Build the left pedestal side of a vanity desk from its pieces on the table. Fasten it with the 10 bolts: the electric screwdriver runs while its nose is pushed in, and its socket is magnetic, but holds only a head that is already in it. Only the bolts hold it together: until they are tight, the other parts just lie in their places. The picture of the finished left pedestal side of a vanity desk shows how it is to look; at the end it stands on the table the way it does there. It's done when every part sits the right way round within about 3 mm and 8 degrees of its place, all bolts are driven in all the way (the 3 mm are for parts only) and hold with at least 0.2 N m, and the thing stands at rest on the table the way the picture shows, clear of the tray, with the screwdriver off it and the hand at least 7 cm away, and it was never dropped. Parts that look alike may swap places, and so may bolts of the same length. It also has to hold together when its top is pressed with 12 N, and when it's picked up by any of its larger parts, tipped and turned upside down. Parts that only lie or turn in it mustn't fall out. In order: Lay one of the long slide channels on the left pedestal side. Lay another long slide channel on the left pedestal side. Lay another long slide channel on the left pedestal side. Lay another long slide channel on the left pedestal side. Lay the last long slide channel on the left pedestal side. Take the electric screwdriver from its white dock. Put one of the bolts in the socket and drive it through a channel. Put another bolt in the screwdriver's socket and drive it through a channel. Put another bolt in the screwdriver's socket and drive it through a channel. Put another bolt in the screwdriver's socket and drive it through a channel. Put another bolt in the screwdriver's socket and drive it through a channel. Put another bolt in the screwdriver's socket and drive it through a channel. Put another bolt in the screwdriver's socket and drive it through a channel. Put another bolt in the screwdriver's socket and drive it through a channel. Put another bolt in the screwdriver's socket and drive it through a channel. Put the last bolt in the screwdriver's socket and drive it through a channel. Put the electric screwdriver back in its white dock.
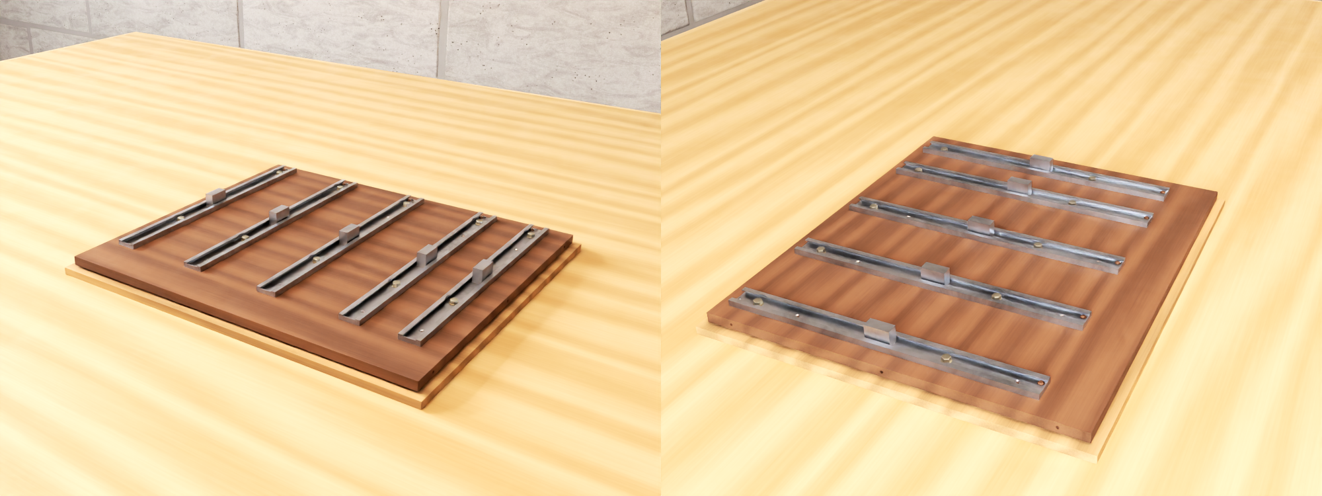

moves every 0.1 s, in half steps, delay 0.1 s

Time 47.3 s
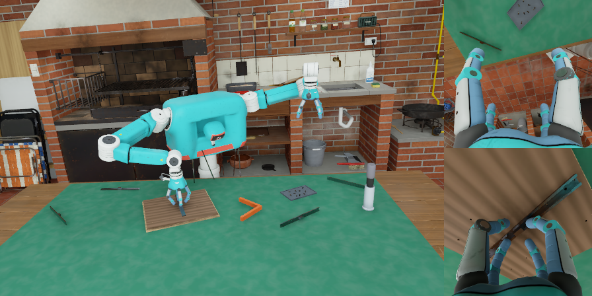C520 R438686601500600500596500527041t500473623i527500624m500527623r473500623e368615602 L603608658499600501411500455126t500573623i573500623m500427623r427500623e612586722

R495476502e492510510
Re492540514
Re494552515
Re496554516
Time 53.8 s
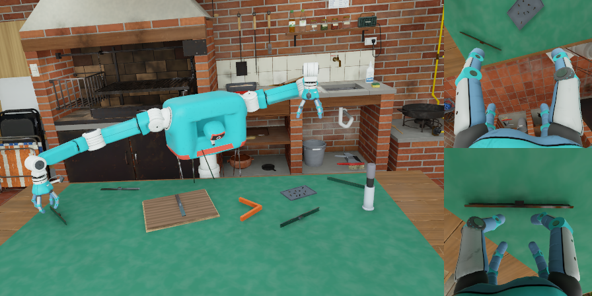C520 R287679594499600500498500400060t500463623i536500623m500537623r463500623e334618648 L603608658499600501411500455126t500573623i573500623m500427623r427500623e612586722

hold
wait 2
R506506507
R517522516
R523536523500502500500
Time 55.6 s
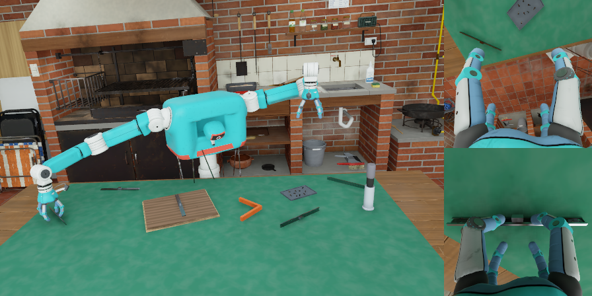C520 R289690595500600500496500400060t500463623i536500623m500537623r463500623e335625650 L603608658499600501411500455126t500573623i573500623m500427623r427500623e612586722

R495494496
hold
hold
hold
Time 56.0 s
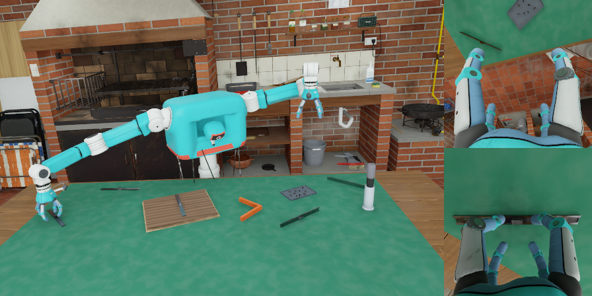C520 R288689594500600500496500400060t500463623i536500623m500537623r463500623e336624648 L603608658499600501411500455126t500573623i573500623m500427623r427500623e612586722

hold
hold
hold
hold
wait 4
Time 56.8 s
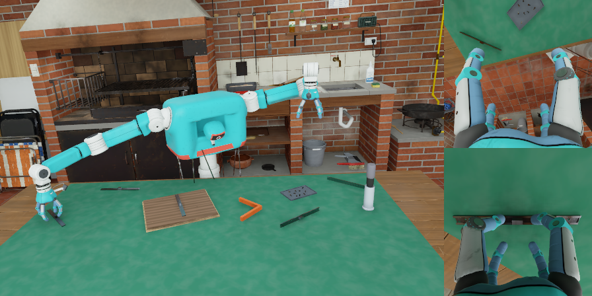C520 R288689594500600500496500400060t500463623i536500623m500537623r463500623e336624648 L603608658499600501411500455126t500573623i573500623m500427623r427500623e612586722

hold
hold
hold
hold
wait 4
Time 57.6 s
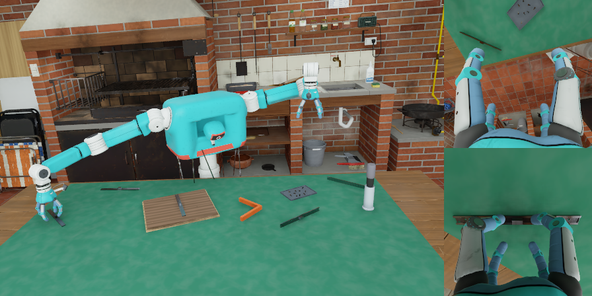C520 R288689594500600500496500400060t500463623i536500623m500537623r463500623e336624648 L603608658499600501411500455126t500573623i573500623m500427623r427500623e612586722

hold
hold
hold
hold
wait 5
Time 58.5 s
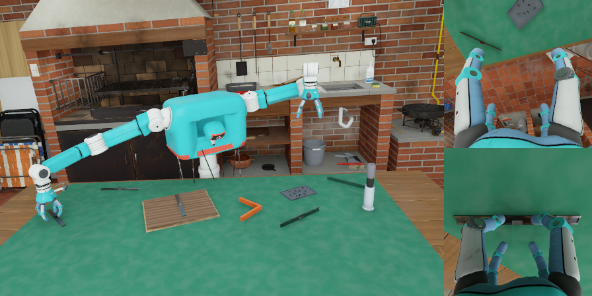C520 R288689594500600500496500400060t500463623i536500623m500537623r463500623e336624648 L603608658499600501411500455126t500573623i573500623m500427623r427500623e612586722

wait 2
Rt500502500i499500500m500498500r502500500
R501498503500514500500t500504499i495500499m500495499r505500499
R504498506500536500500t500512497i484500496m500484496r517500496
R505500509500556500500t500520494i473500490m500473490r527500490
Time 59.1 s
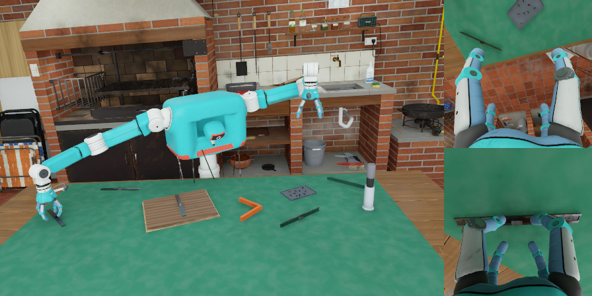C520 R288689594499600500492500400058t500465623i535500623m500535623r465500623e335624648 L603608658499600501411500455126t500573623i573500623m500427623r427500623e612586722

R507500509500572500500t500519493i474500489m500474489r527500489e495498517
R509500510500574500500t500493502i510500503m500509503r490500503
R510500508500568500500t500490505i515500507m500515507r485500507
R508502508500550500500
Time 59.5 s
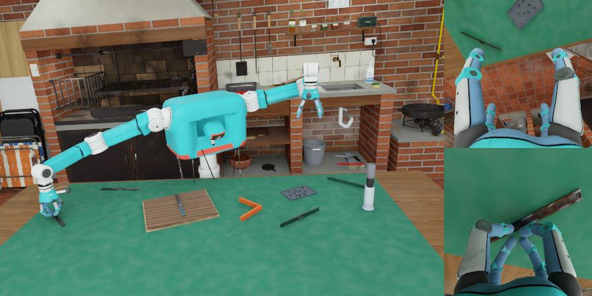C520 R290690597499600500441500419027t500477620i518500618m500517618r483500618e334624652 L603608658499600501411500455126t500573623i573500623m500427623r427500623e612586722

R505504504500530500500i506500503
Rm500502501
R500498500500504500500
hold
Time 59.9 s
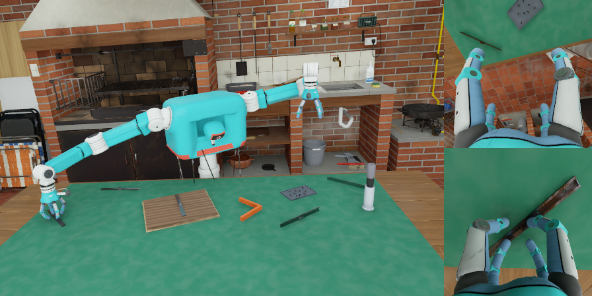C520 R291691597499600501427500432044t500471623i529500623m500529623r472500623e334626654 L603608658499600501411500455126t500573623i573500623m500427623r427500623e612586722

hold
hold
hold
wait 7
R499498502
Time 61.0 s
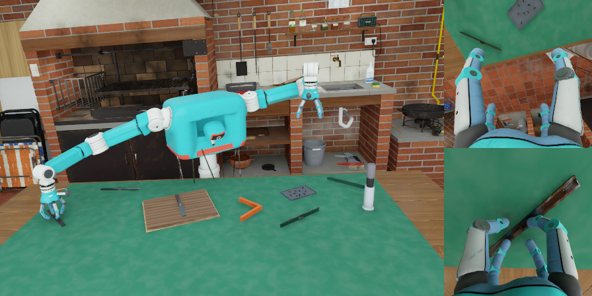C520 R291691597499600501426500432045t500471623i529500623m500529623r472500623e334625654 L603608658499600501411500455126t500573623i573500623m500427623r427500623e612586722

R499504502
R499506502t500505500i495500500m500495500r504500500
R499502502
Rt500505500i495500500m500495500r505500500
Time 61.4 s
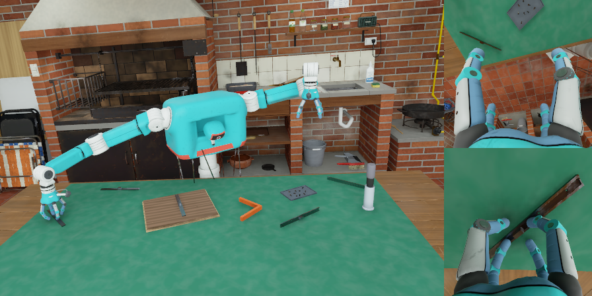C520 R291692597499600501426500432041t500474623i527500623m500527623r473500623e334626654 L603608658499600501411500455126t500573623i573500623m500427623r427500623e612586722

Rt500505500i495500500m500495500r505500500
Rt500505500i495500500m500495500r505500500
Rt500505500i495500500m500495500r505500500
Rt500505500i494500500m500495500r505500500
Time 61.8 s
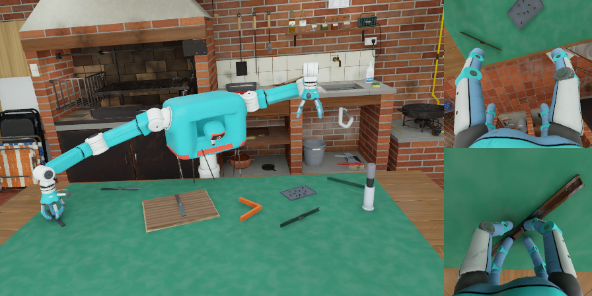C520 R291692597499600501426500432029t500480623i521500623m500521623r478500623e334626654 L603608658499600501411500455126t500573623i573500623m500427623r427500623e612586722

Rt500505500i494500500m500495500r505500500
Rt500505500i494500500m500495500r505500500
Rt500505500i494500500m500495500r505500500
Rt500505500i496500500m500495500r505500500
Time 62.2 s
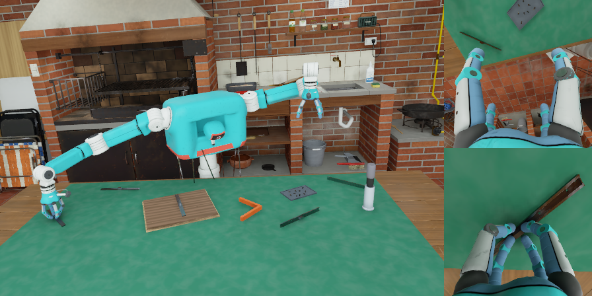C520 R291692597499600501426500432019t500485623i516500624m500517623r483500623e334626654 L603608658499600501411500455126t500573623i573500623m500427623r427500623e612586722

Rt500505500i499500499m500495500r505500500
Rt500505500m500494500r501500500
Rt500505500m500494500r500500499
Rt500506499m500499499
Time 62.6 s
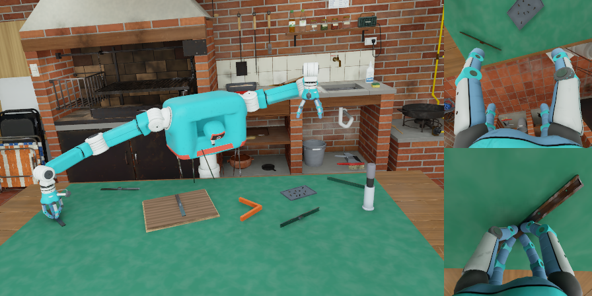C520 R291692597499600501426500432008t500491624i515500624m500511624r486500624e334626654 L603608658499600501411500455126t500573623i573500623m500427623r427500623e612586722

Rt500504498i493500498m500495497r508500497
R500500500499500497500t500506496i490500496m500492495r512500495
Rt500505496r511500496
Rr509500496
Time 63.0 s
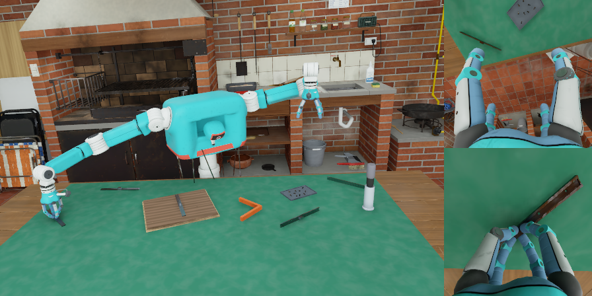C520 R291692597500600500426500432005t500492624i514500623m500510623r487500623e334626654 L603608658499600501411500455126t500573623i573500623m500427623r427500623e612586722

R500500500
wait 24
Rm499493496
R500496500m499493496
R501478498m499493496
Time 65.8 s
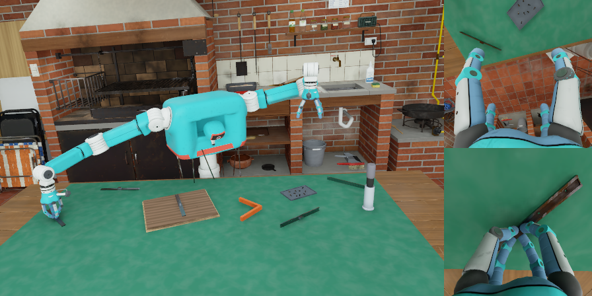C520 R291692597500600500426500432005t500492623i514500623m500510623r487500623e334626654 L603608658499600501411500455126t500573623i573500623m500427623r427500623e612586722

R503460497m499492496
R513446499m499492496
R532446500500502500500m499493496
R561462499500506500500m499493496
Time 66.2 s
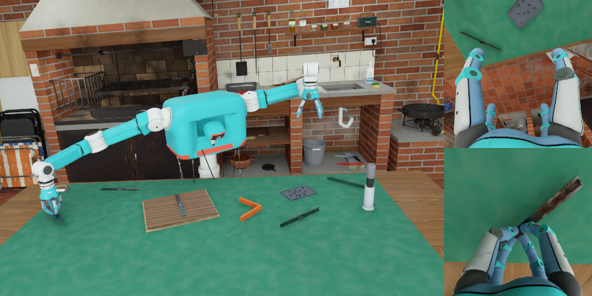C520 R292685597500600500426500432005t500492623i514500623m500510623r487500623e333623656 L603608658499600501411500455126t500573623i573500623m500427623r427500623e612586722

R585478499500510500500m499493496
R600488500500510500500m499493496
R605492503500510500500m499493496e496500535
R607492503501512498500m499493497
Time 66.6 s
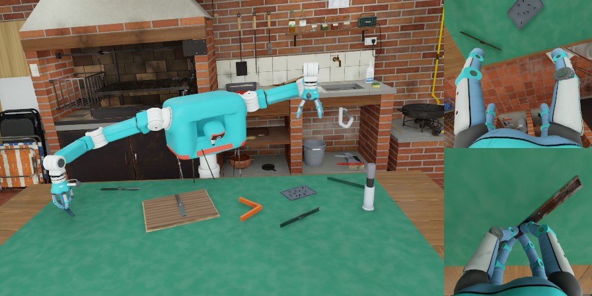C520 R309680597499600500423500437005t500492623i514500623m500510623r487500623e331621666 L603608658499600501411500455126t500573623i573500623m500427623r427500623e612586722

R608492502501512498500m499493497
R608494502501512498500m499493497
R607494503501512498500m499493496
R604492500498510499500m499493496
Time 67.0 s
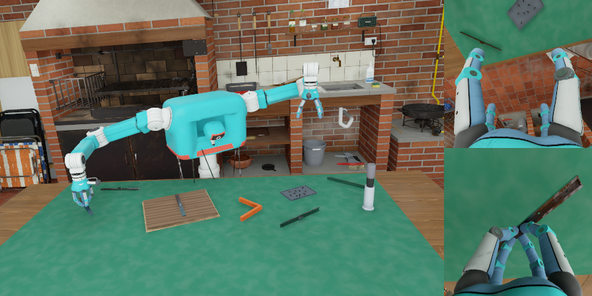C520 R333679597499600501417500444005t500492623i514500623m500510623r487500623e331622669 L603608658499600501411500455126t500573623i573500623m500427623r427500623e612586722

R600494498498510499500m499493496
R599494496501512498500m499493496
R601494497501512498500m499493497
R602496499501512498500m499493497e507504457
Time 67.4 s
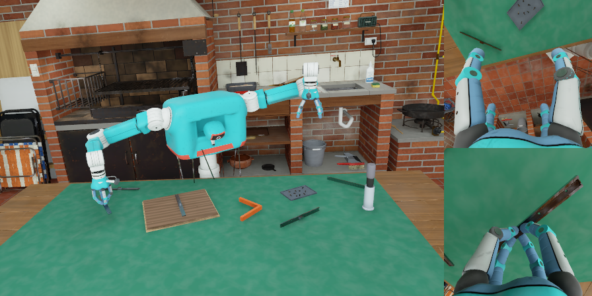C520 R352679597500600500414500450005t500492623i514500623m500510623r487500623e332625665 L603608658499600501411500455126t500573623i573500623m500427623r427500623e612586722

R602498504500512500500m499493497
R604496504500512500500i491500495m499493496
R605494503501510498500m499493496
R607496497501510498500m499493496
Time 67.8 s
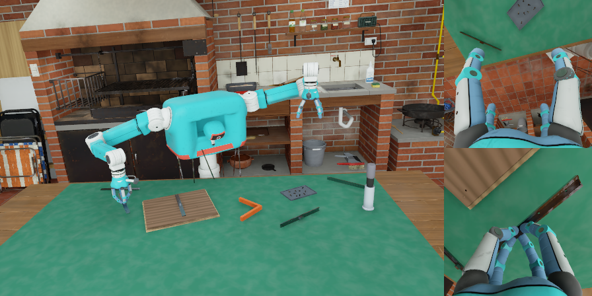C520 R378679597499600501409500458004t500492623i514500623m500509623r487500623e334626655 L603608658499600501411500455126t500573623i573500623m500427623r427500623e612586722

R608498495499512497500t500504498i491500496m499493497
R606498496498512499500m499493497
R601498501500512500500m499493497
R592498502501510498500m499493496
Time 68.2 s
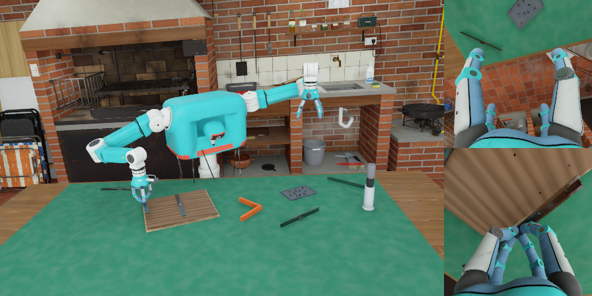C520 R398679596500600500406500465004t500492623i514500623m500509623r487500623e342631638 L603608658499600501411500455126t500573623i573500623m500427623r427500623e612586722

R581500503501508498500m499493496e549520440
R556502502500506500500m499493496
R532502500m499493496
Rm499493496
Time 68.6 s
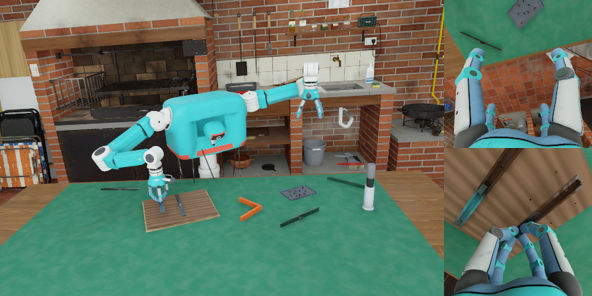C520 R418680596499600501404499472004t500492623i514500623m500509623r487500623e353636625 L603608658499600501411500455126t500573623i573500623m500427623r427500623e612586722

R502498501499500497500m499493496
Rm499493497r508500497
Rm499493497
Rm499493497
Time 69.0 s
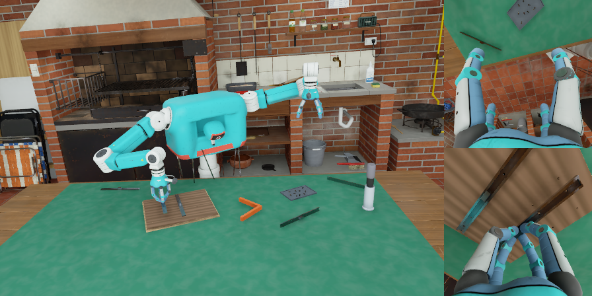C520 R420680596500600501404500472004t500492623i514500623m500509623r487500623e354638624 L603608658499600501411500455126t500573623i573500623m500427623r427500623e612586722

Rm499493496
Rm499493496r508500496
Rm499493496
Rm499493496
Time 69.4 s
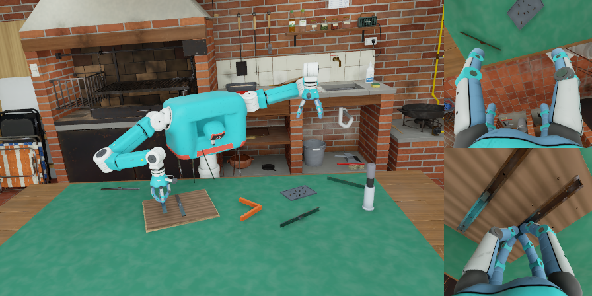C520 R420680596500600500404500472004t500492623i514500623m500509623r487500624e354638624 L603608658499600501411500455126t500573623i573500623m500427623r427500623e612586722

Rm499493496
Rm499493496
Rm499493496
Rm499493496
R502502501499500502500m499493496
R504514502500500506500m499493496
R506524502500500506500m499493496
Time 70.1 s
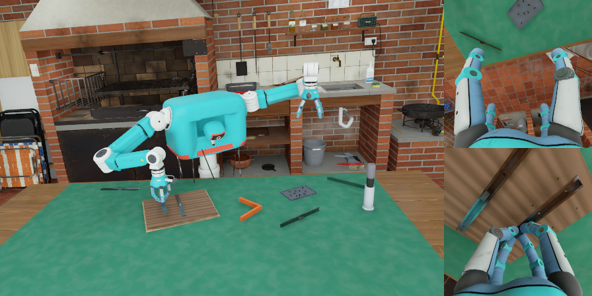C520 R420681596500600500404500472004t500492623i514500623m500509623r487500623e354638624 L603608658499600501411500455126t500573623i573500623m500427623r427500623e612586722

R506526502500500506500m499493496
R504518502m499493496
R502508501m499493496
R501504503m499493496
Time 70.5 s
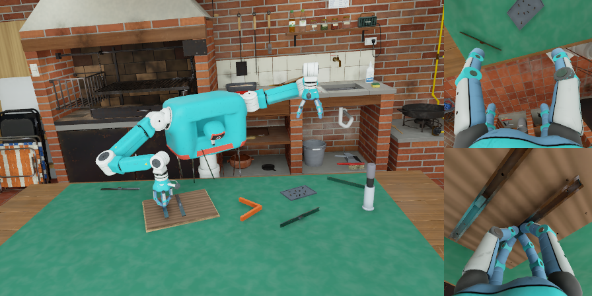C520 R421686596495600500404495472004t500492623i514500623m500510623r487500623e356641623 L603608658499600501411500455126t500573623i573500623m500427623r427500623e612586722

R499504502m499493496
R499502502m499493496
R500500500m499493496
R502500501m499493496
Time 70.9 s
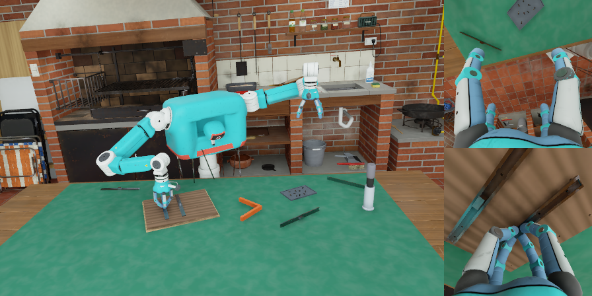C520 R421688597495600500404495472005t500492623i514500623m500510623r487500623e357642624 L603608658499600501411500455126t500573623i573500623m500427623r427500623e612586722

R502500501m499493496
R501502503m499493496
Rm499493496
Rm499493496
Rm499493497
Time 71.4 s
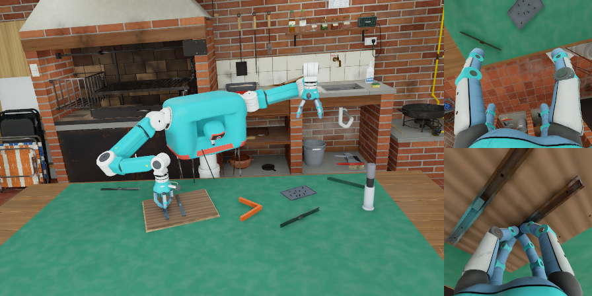C520 R421688596495600500404495472005t500492623i514500623m500510623r487500623e357642624 L603608658499600501411500455126t500573623i573500623m500427623r427500623e612586722

Rm499493497
Rm499493497
Rm499493497
Rm499493497
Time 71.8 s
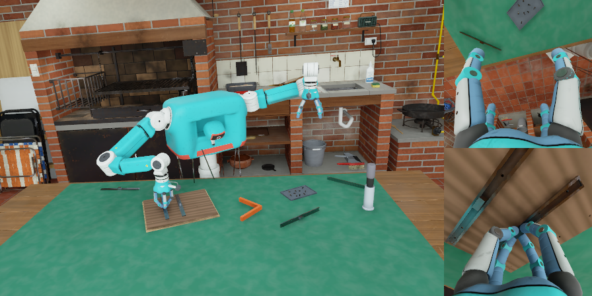C520 R421688596495600500404495472004t500492623i514500623m500510623r487500623e357642624 L603608658499600501411500455126t500573623i573500623m500427623r427500623e612586722

Rm499493496
Rm499493496
Rm499493496
R501498503m499493497
R501496503m499493497
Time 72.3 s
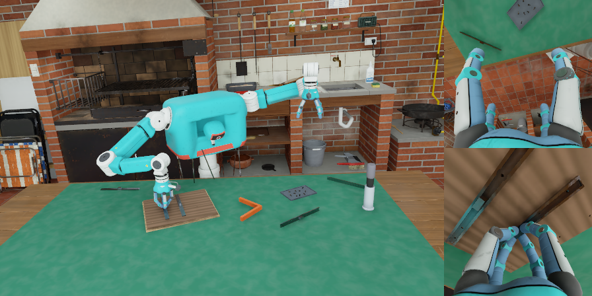C520 R421688596495600500404495472004t500492623i514500623m500510623r487500623e357642624 L603608658499600501411500455126t500573623i573500623m500427623r427500623e612586722

R502496505500502500500m499493497
Rm499493497
R500498504m499493497
R499498502m499493497r509500496
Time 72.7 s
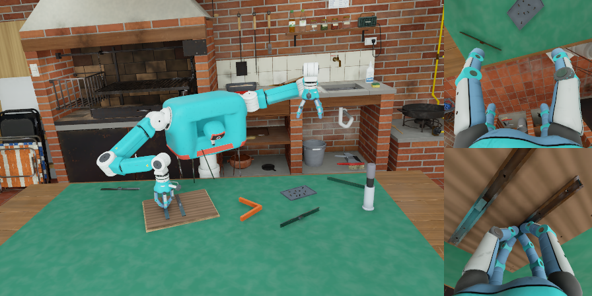C520 R422688597495600500404495473004t500492623i514500623m500510623r487500623e357642624 L603608658499600501411500455126t500573623i573500623m500427623r427500623e612586722

R500500500m499493496
Rm499493496
Rm499493496
Rm499493497
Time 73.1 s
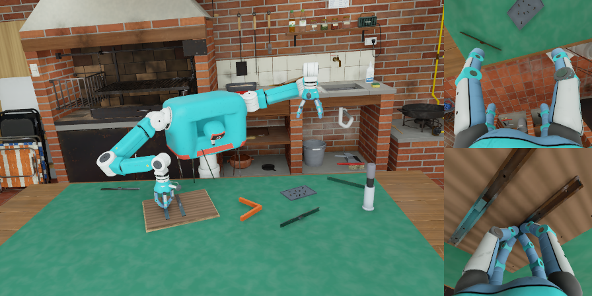C520 R422688597495600500404495473004t500492623i514500623m500510623r487500623e357642624 L603608658499600501411500455126t500573623i573500623m500427623r427500623e612586722

Rm499493497
Rm499493497
Rm499493496
Rm499493496
